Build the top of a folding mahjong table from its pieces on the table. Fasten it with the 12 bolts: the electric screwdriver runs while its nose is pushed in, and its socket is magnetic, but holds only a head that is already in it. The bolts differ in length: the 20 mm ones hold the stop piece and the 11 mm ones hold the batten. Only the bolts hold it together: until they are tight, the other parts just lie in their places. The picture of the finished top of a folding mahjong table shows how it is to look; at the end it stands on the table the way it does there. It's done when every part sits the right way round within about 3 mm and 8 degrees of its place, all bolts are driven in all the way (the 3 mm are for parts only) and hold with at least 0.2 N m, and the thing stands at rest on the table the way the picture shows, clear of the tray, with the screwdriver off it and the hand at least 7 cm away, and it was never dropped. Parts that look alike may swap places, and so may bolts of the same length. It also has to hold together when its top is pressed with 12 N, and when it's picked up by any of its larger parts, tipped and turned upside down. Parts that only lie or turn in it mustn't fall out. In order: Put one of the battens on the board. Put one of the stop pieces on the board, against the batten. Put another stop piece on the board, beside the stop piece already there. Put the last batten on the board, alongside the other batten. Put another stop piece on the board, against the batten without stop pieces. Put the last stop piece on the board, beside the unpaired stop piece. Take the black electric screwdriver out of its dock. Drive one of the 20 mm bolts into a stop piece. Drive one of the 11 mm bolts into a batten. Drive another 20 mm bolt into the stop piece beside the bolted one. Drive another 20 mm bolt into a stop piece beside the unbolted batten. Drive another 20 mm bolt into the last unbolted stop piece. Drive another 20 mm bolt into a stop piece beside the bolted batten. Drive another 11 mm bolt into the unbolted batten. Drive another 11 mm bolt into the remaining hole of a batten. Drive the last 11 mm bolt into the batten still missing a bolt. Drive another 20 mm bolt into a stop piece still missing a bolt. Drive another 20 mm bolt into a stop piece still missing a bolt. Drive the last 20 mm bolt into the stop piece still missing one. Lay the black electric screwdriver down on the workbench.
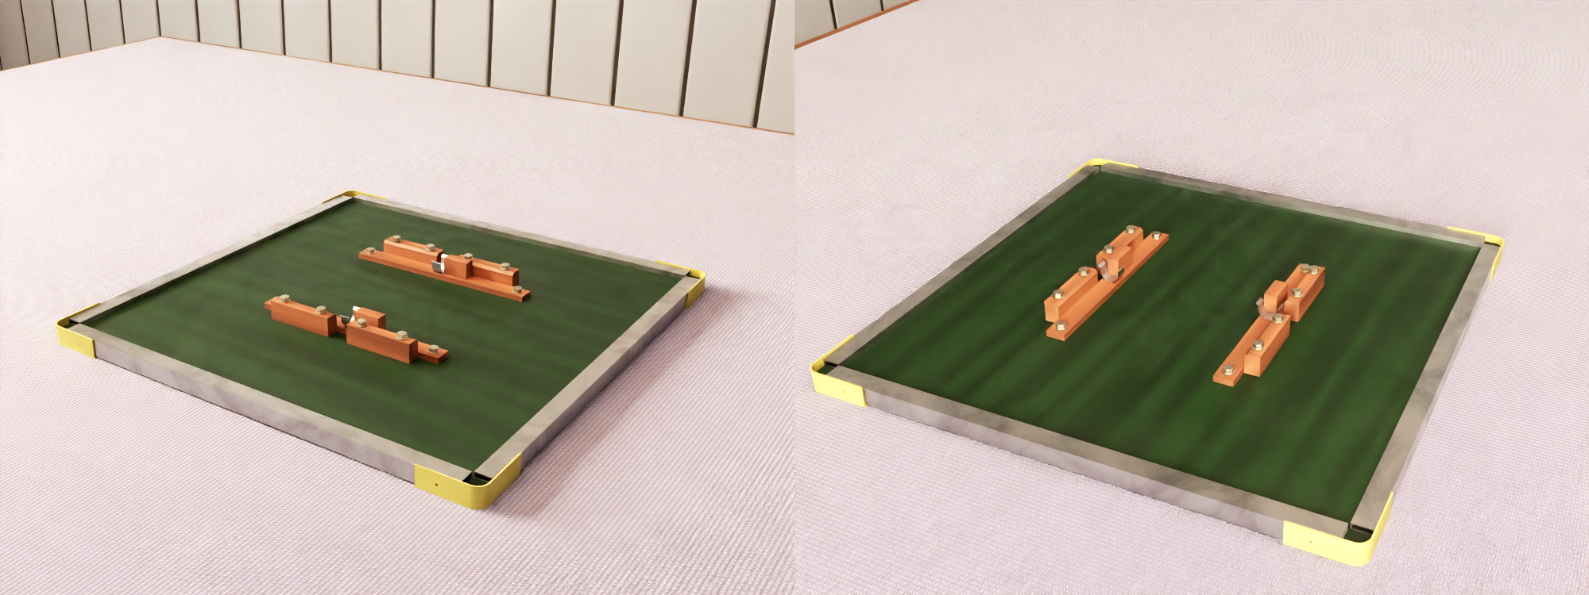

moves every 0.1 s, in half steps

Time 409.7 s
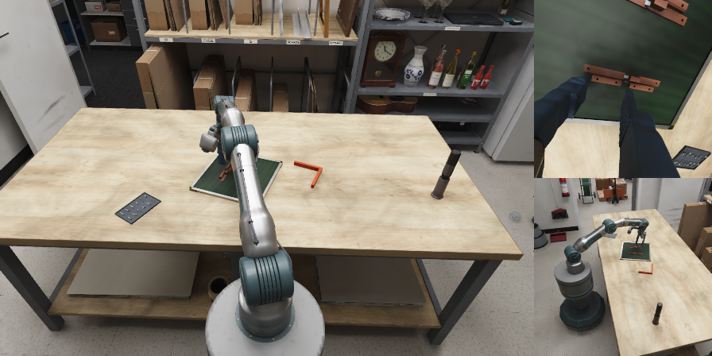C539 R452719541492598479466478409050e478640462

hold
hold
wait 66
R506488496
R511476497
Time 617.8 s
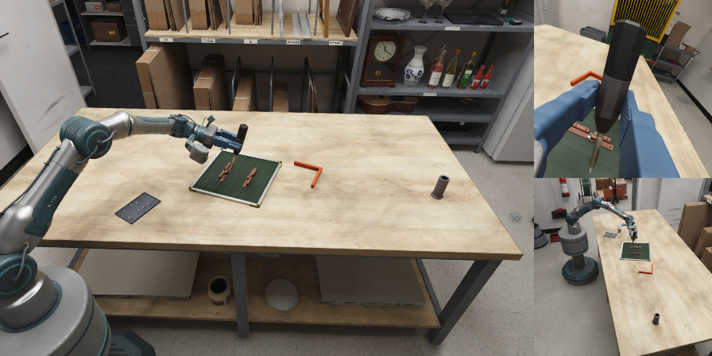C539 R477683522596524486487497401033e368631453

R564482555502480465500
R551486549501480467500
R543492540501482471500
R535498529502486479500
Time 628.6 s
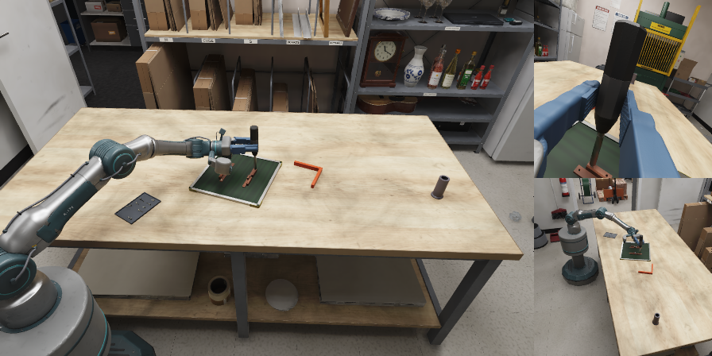C539 R491692534600498502502500400033e378655460

R499506497
hold
hold
R497504496
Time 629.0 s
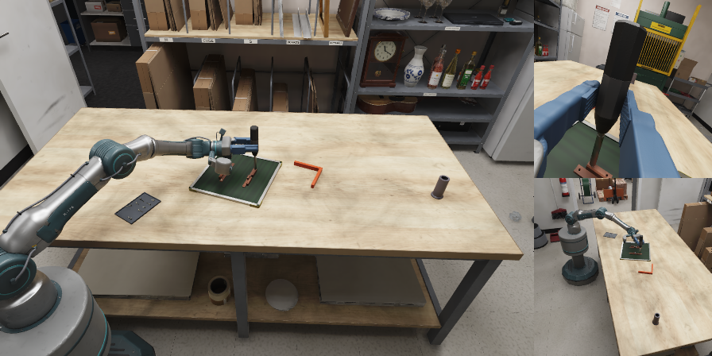C539 R491693534600498502502500400033e378655460

hold
hold
hold
R499506497
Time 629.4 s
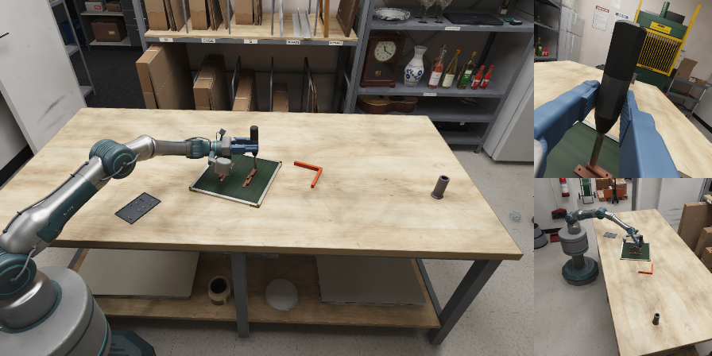C539 R491693534600498502502500400033e378655460

R499510497
R497510496
hold
R496508498
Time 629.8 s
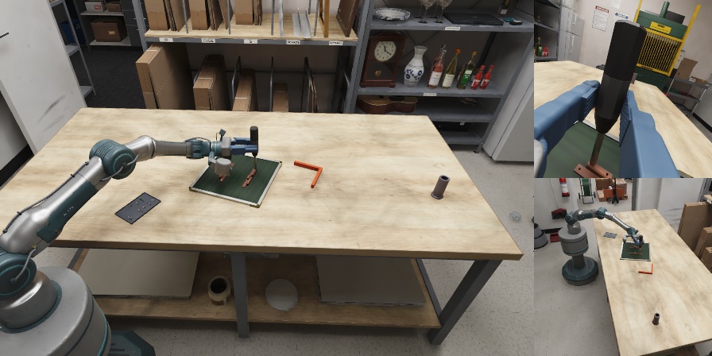C539 R491693534600498502502501400033e378655460

hold
hold
R499508497
hold
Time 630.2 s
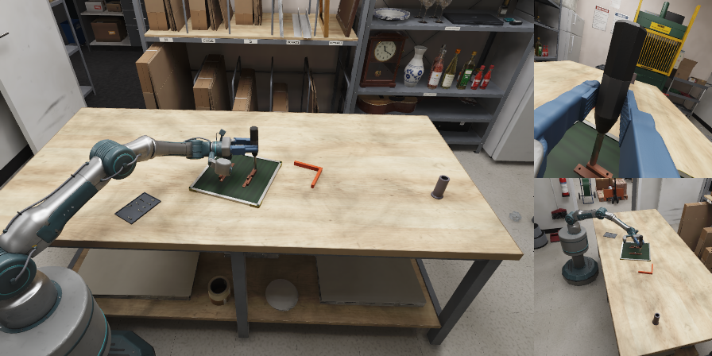C539 R491693534600497502502500400033e378655460

hold
R497508496
hold
hold
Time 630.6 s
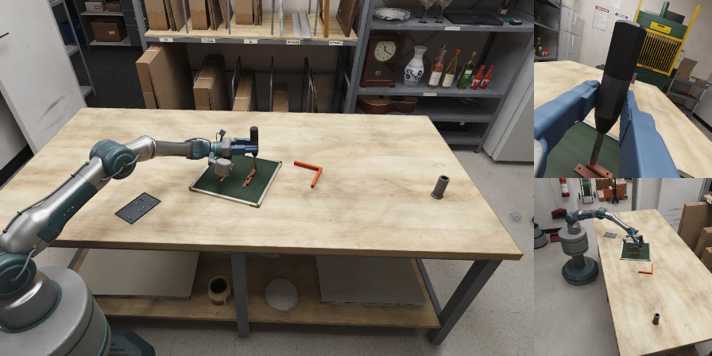C539 R491693534600497502502501400033e378655460

R499508497
hold
hold
R496508498
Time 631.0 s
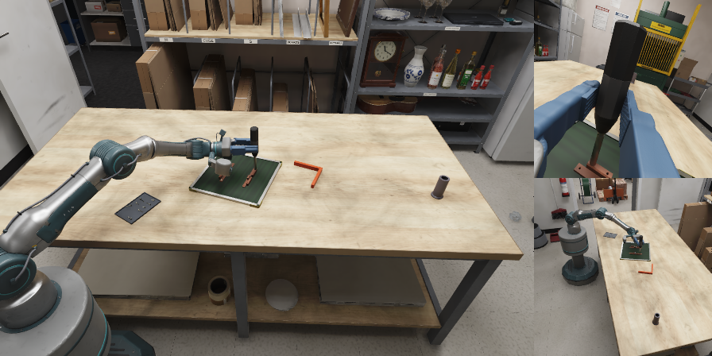C539 R491694534600498502502501400033e378655460

R497508496
hold
R497508496
hold
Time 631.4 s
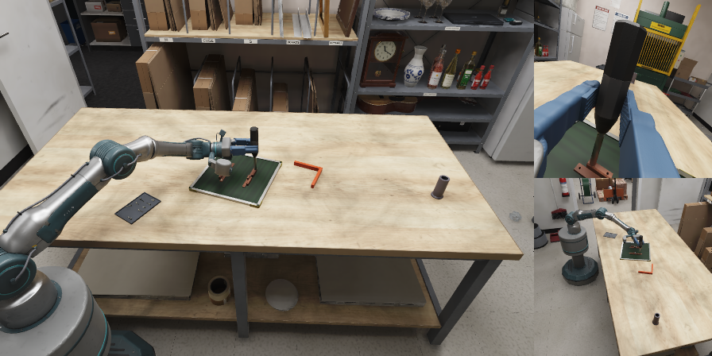C539 R491694534600498502502501400033e378655460

hold
R499508497
hold
hold
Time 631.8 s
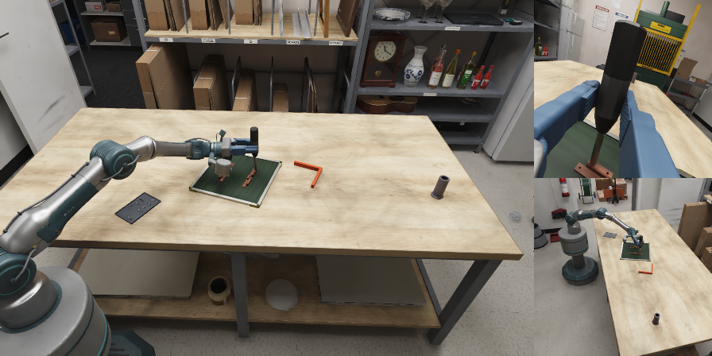C539 R491694534600498502502501400033e378655460

R497508496
R496508498
hold
hold
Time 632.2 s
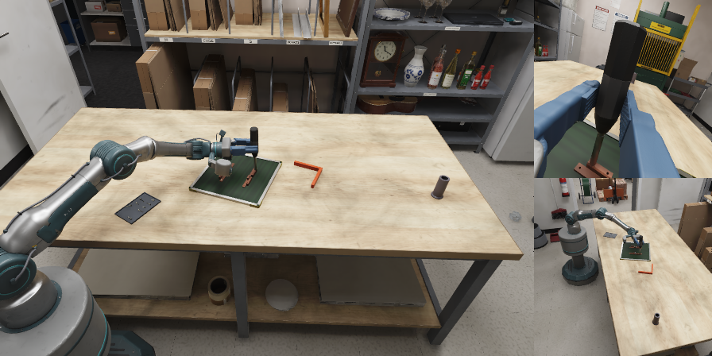C539 R491694534600497502502500400033e378656460

R497510496
hold
hold
hold
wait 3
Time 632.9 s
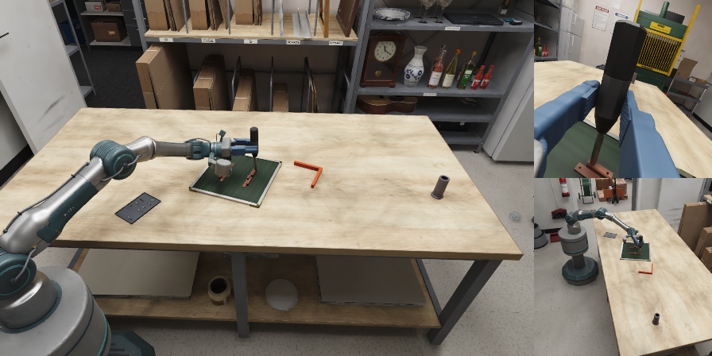C539 R491694534600497502502501400033e378656460

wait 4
R499508497
R502498496500500504500
R506494492504500509500
R518498482513500518500
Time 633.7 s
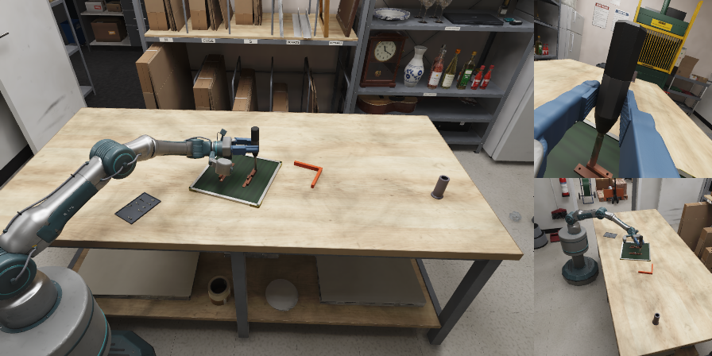C539 R492693533600501502502502400033e378654459

R529506474520500526500
R532510469523500530500
R530514468524502528500
R531518471524502528500
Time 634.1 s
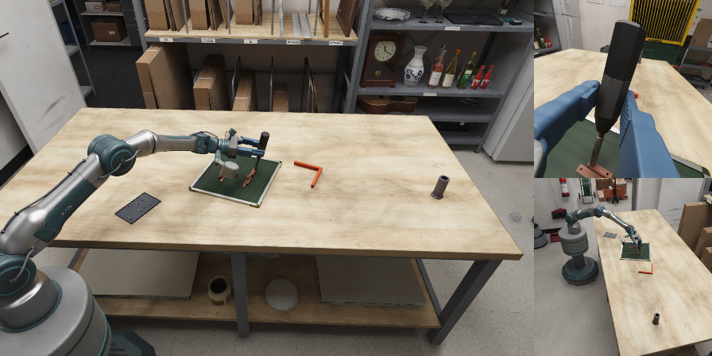C539 R498696528597522504500520402033e381647454

R529518474520502526500
R523512476515500519500
R520506479512500515500
R517496480510500512500
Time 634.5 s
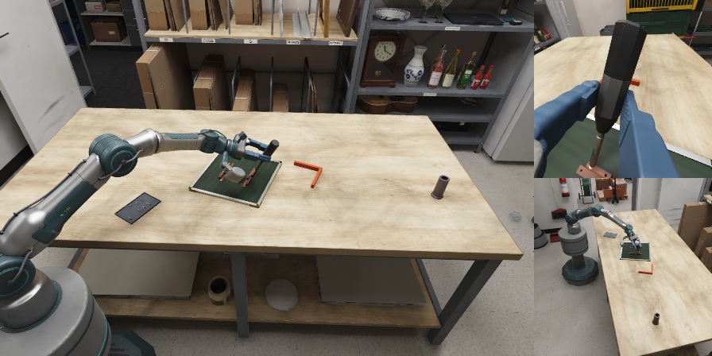C539 R503699524593536508495532405033e385644450

R516484481508500511500
R519474480509500509500
R517474484508500506500
R508482488
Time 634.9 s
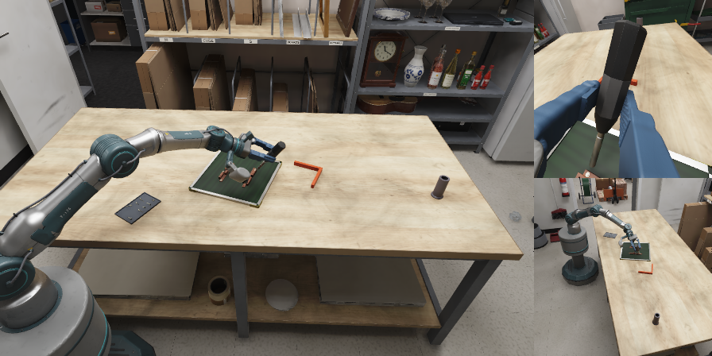C539 R508697520589544510492537407033e387642446

hold
hold
hold
hold
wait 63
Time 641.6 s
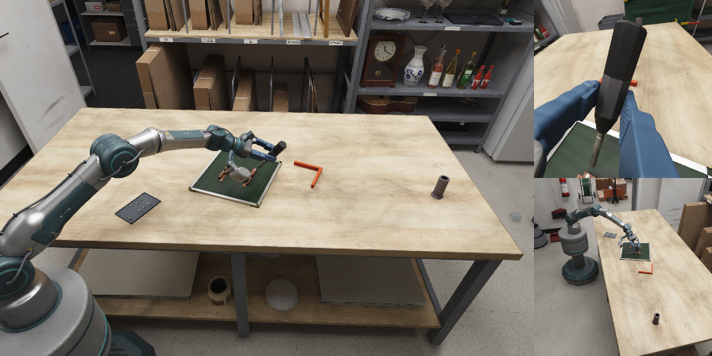C539 R508697520589544510492537408033e387642446

R494488495500502500500
R487480491500504500500
R472478481501514503500
R455484466502530505500
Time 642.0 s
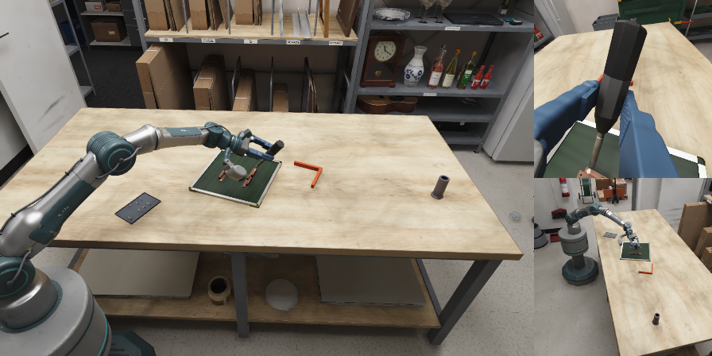C539 R505694517589545504485537408033e386639446

R435492456503544508500
R420500450502554510500
R409504449503558511500
R405506449505560512500
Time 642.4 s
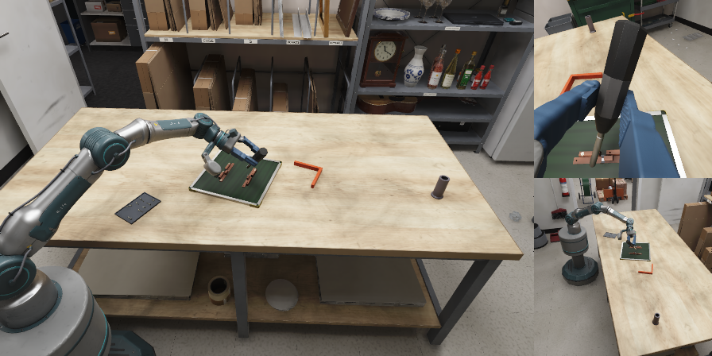C539 R488695507581551473450538422033e380639450

R401506447506558510500
R397508447504556509500
R395506451505552507500
R394506457507550508500
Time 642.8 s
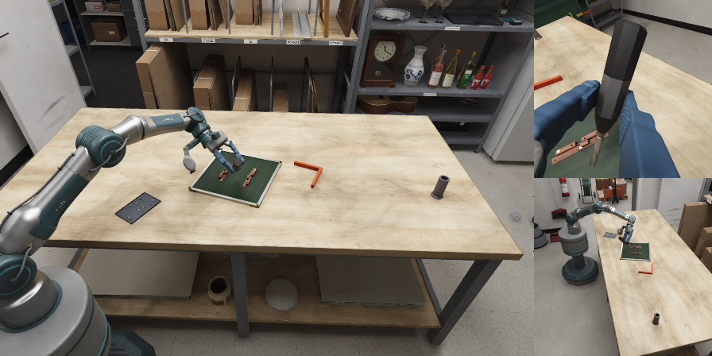C539 R467697498562558447423537449033e375639454

R392506461508548506500
R391508462506548505500
R391506467507546504500
R393504472507544504500
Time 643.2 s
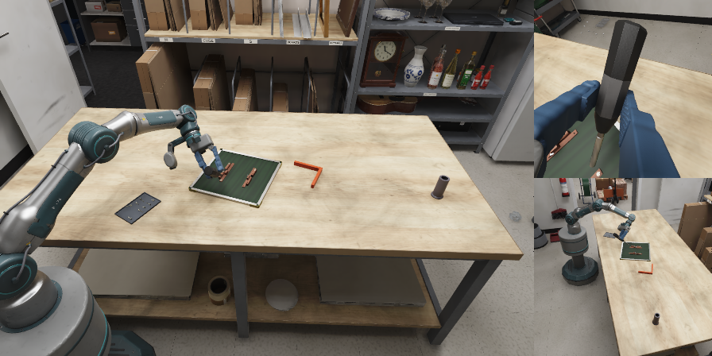C539 R445699491541563434410537479033e371636455

R391504476507544504500
R391506476507544504500
R390506478508544502500
R388506477509544500500
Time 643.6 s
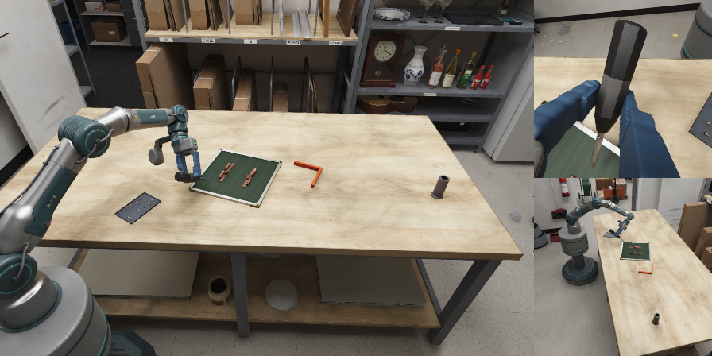C539 R423701487519567428408537510033e367630453

R388506481509544500500
R391508485509544500500
R391512489507544499500
R390512491507544499500
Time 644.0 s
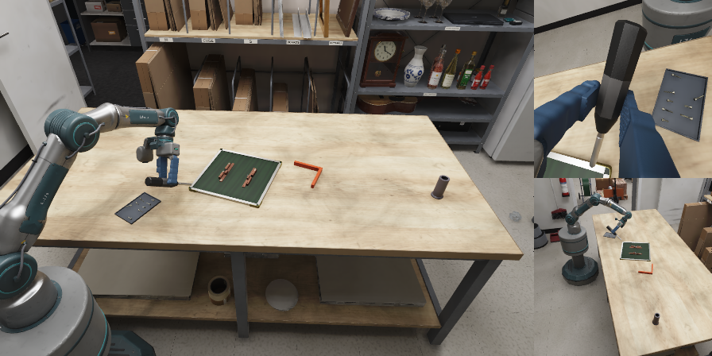C539 R401704484498571430416537539033e362623450

R386512495508546497500
R384510499509548496500
R385510504509552496500
R390510509509554496500
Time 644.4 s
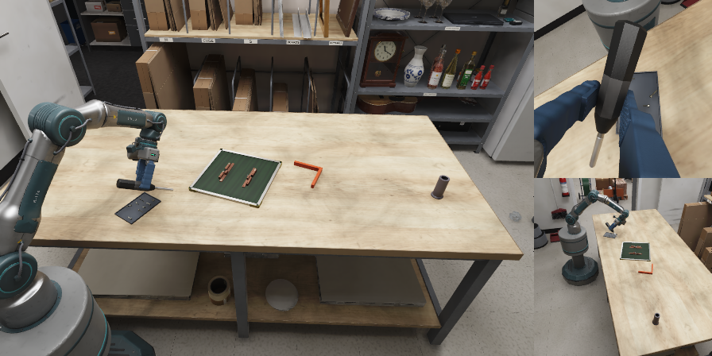C539 R377707484478576439436536568033e356616446

R394512513507556495500
R398514515506558492500
R409514519506560492500
R421514523505560491500
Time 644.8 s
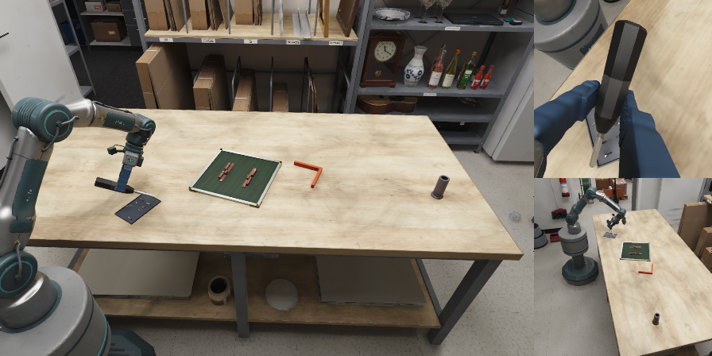C539 R358711488461581456472536589033e351610442

R436512528503558490500
R446512531503556490500
R458512530503552490500
R467510526502546492500
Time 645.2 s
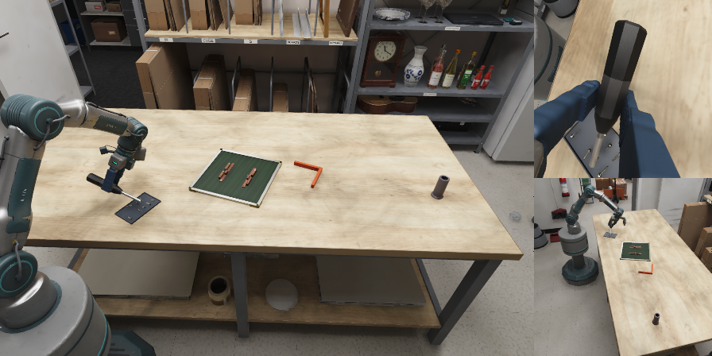C539 R347714494454585473511535593033e348606438

R475510519499536493500
R478510509498526495500
R486508502499516497500
R496508495
